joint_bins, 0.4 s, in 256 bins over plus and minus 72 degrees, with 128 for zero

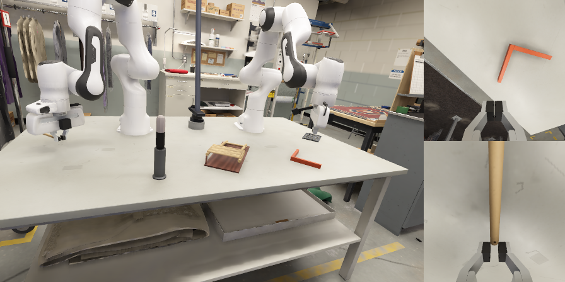R joints -43 11 -6 159 7 11 -100, 298 -652 60, 0 0 -100, -69 73 0, 10. L joints 21 13 -17 129 6 39 52, 598 321 170, 0 0 -100, -80 61 0, 1. Camera 1293 -425 406, -87 36 -33, 35 93 10

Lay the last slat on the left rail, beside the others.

134 97 126 131 113 155 146 24 128 128 128 128 128 128 128 18
